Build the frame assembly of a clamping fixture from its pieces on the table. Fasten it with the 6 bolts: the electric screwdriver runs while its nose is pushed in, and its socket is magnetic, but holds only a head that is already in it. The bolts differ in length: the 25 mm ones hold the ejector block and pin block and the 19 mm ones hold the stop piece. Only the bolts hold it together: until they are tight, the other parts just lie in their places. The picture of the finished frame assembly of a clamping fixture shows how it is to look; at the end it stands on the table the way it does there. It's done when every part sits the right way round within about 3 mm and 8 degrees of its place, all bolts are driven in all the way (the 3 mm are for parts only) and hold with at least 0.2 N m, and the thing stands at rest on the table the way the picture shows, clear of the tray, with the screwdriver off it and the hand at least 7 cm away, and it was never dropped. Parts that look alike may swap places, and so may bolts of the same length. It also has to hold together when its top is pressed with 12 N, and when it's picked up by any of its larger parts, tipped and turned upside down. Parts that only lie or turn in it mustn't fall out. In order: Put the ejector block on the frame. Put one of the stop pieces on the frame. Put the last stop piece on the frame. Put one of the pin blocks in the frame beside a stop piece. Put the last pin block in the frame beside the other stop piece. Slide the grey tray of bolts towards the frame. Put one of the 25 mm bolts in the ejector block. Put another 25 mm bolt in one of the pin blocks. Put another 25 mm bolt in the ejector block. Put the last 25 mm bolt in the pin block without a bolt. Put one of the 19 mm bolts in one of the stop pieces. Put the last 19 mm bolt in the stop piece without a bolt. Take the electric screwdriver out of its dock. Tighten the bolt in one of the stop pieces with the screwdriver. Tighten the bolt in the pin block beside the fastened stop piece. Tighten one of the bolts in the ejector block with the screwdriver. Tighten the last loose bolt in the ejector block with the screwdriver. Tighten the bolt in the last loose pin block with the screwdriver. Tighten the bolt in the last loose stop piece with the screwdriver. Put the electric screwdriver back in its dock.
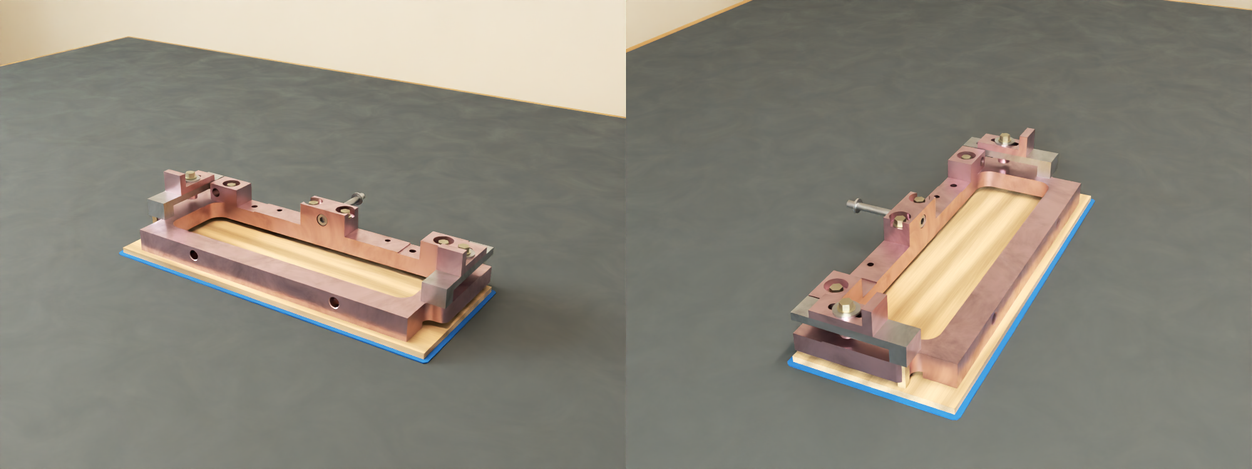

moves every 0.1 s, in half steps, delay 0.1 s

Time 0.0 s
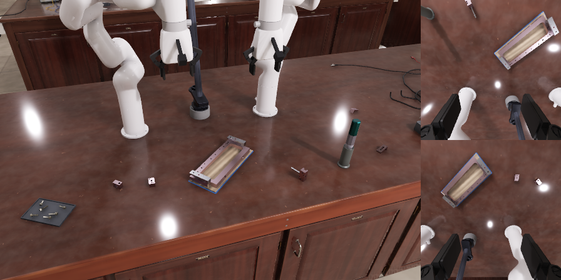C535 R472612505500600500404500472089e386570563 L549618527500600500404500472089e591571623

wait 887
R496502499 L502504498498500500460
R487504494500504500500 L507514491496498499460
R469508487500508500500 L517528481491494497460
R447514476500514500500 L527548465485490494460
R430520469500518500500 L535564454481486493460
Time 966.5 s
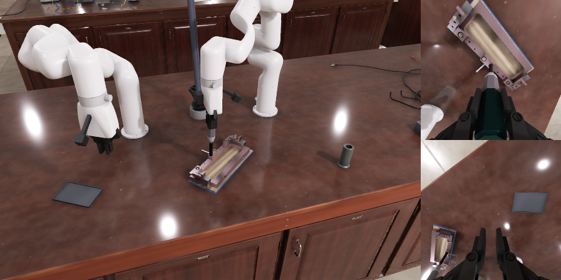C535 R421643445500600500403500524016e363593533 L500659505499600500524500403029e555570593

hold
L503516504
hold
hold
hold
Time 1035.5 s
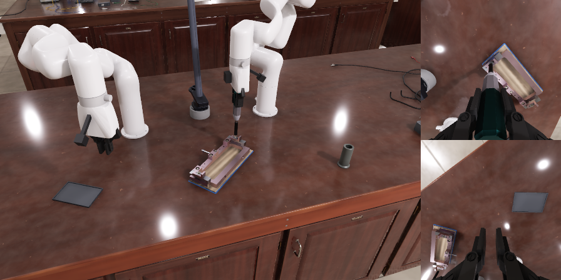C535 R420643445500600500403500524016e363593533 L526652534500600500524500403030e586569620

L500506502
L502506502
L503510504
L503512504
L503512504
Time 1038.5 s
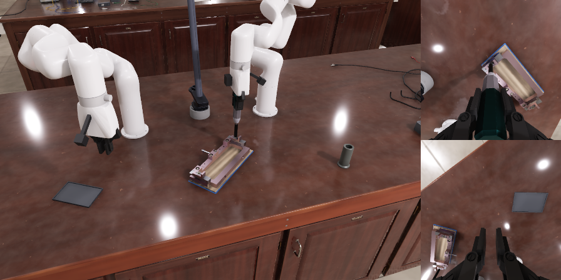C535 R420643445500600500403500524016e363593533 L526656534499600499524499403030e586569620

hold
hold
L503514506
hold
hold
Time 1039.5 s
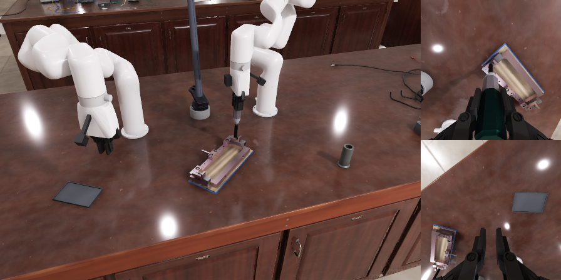C535 R420643445500600500403500524016e363593533 L526656534499600498524499403030e586569621

hold
hold
hold
hold
hold
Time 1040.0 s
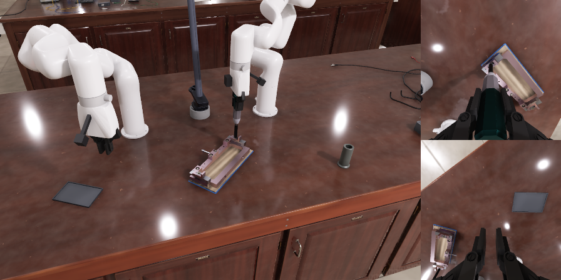C535 R420643445500600500403500524016e363593533 L526656534499600499525499403030e586569620

hold
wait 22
L503504504
L500486500
L497472496
L498468498e505500495
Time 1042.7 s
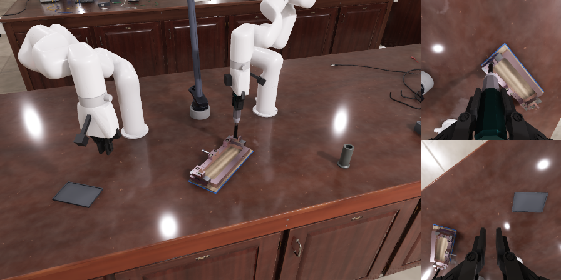C535 R420643445500600500403500524016e363593533 L526655534499600499524499403030e586569620

L503458495502498500500
L519448493
L540444485500494500500
L571460478500490500500
L593482474502486500500
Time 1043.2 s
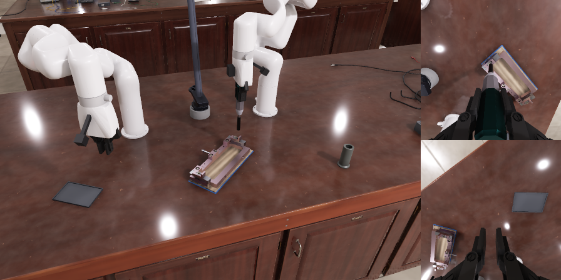C535 R420643445500600500403500524016e363593533 L530644532500600500526500404030e588569622

L602486470500484500500
L601488471500486500500
L601490471500486500500
L602490470500486498500e505502503
L602490470500486498500
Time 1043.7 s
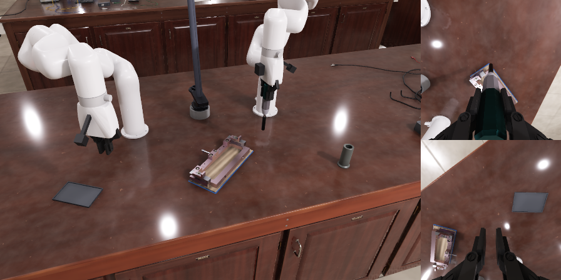C535 R420643445500600500403500524016e362593533 L556641525499600500539501408030e590571626

L601488471500486500500
L601488471500486500500
L602488470500486500500
L601490471500486498500
L604490468500486498500
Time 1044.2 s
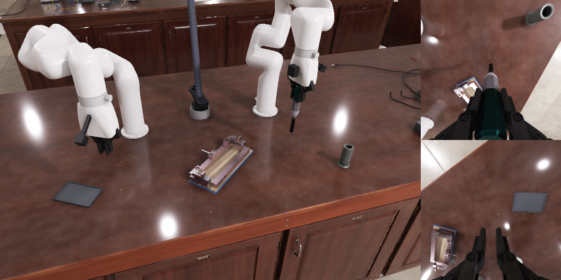C535 R420643445500600500403500524016e363593533 L583638517499600500550501413030e588570624

L600490469500486500500
L601492471498486500500e485492458
L602492470498486498500
L602490470500486498500
L598490469500486498500
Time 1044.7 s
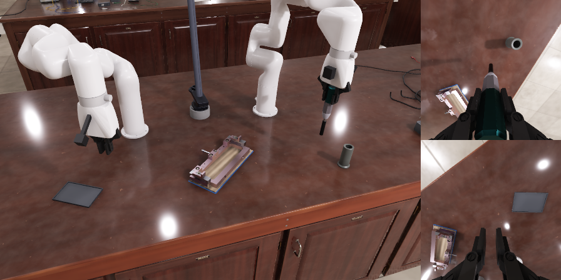C535 R420643445500600500403500524016e362593533 L610636509499600500561500421030e583567612

L595498474500486500500
L581512476500488500500
L559524478500492498500
L531528489
L510524498
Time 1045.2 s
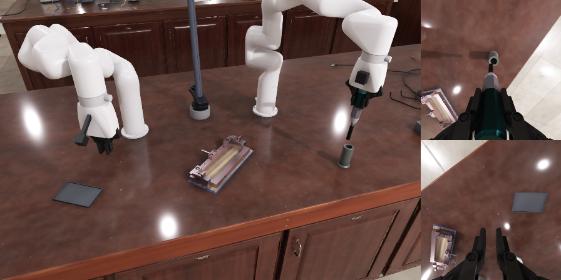C535 R421643445500600500403500524016e363593533 L633638502499600500569501428030e571569589

hold
L496502501
hold
hold
hold
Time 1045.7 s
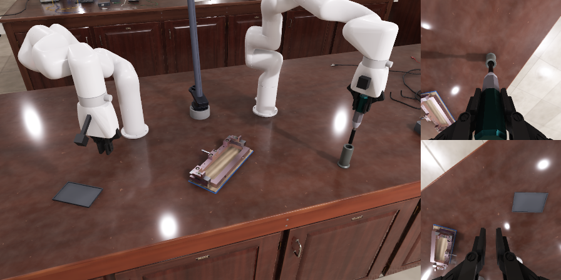C535 R420643445500600500403500524016e363593533 L634641502500600500569500428030e571570588

hold
hold
hold
L500498500500498500500
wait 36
L500502500
L500514500
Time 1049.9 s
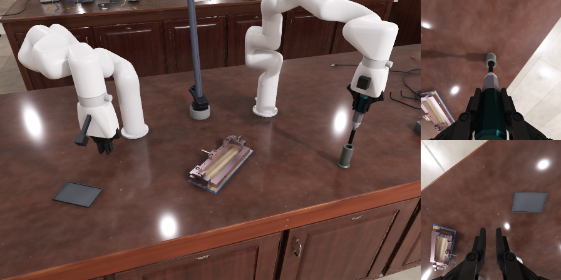C535 R420643445500600500403500524016e363593533 L634641502500600500570500429030e571570588

L500530500
L498552500
L498566500
L498574500e488508476
L500570500
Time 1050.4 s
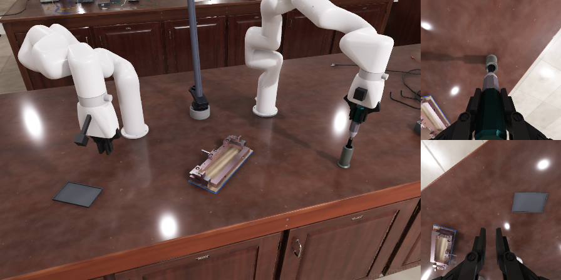C535 R420643445500600500403500524016e363593533 L633654502500600501570501428030e570570586

L500558502
L503542504
L502528502
L500516500
L500508502500500500500
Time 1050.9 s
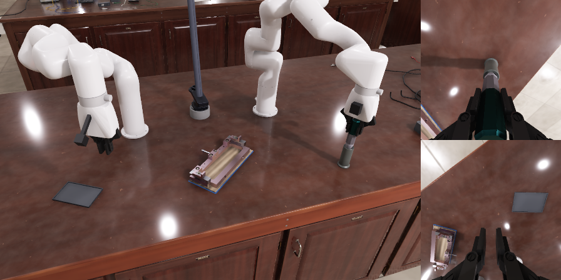C535 R420643445500600500403500524016e362593533 L634666502500600500570500428030e568572580

hold
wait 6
L501504504502500500520
hold
hold
hold
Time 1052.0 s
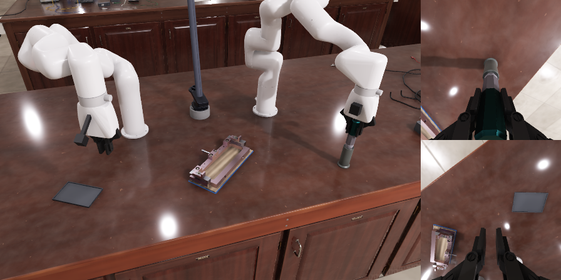C535 R420643445500600500403500524016e363593533 L634667503500600499570500428032e568572581

hold
hold
L500498498
L500486498
L500472500
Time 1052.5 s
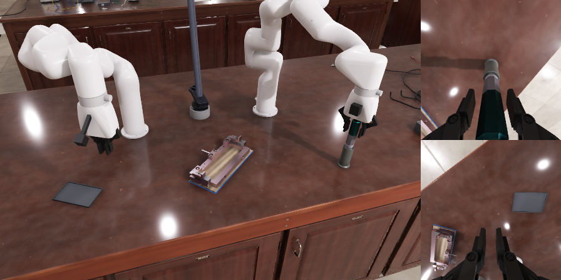C535 R420643445500600500403500524016e363593533 L634667503500600500570500428050e568573580

L500446500
L496428499
L495416497e504490526
L498418498
L502438500
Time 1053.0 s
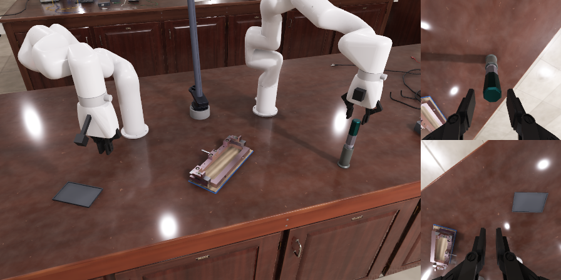C535 R420643445500600500403500524016e363593533 L633650502500600499570499428050e570570587

L500462500
L500484500
hold
hold
hold
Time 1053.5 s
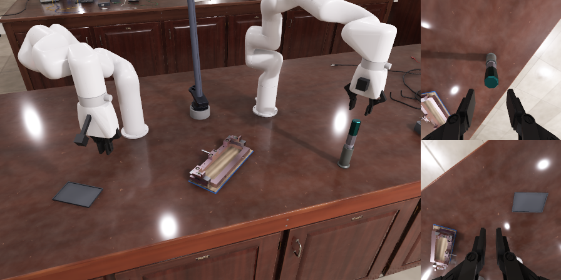C535 R420643445500600500403500524016e363593533 L633643502500600500570500428050e571570588

hold
hold
hold
hold
hold
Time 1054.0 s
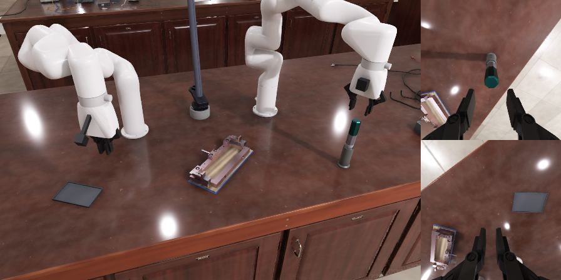C535 R420643445500600500403500524016e363593533 L633643502500600500570500428050e570570588

hold
hold
hold
hold
hold
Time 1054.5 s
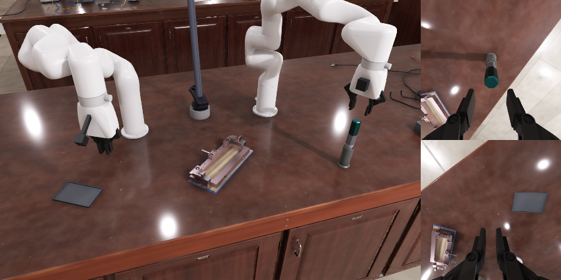C535 R420643445500600500403500524016e363593533 L633643502500600500570500428050e570570588

done
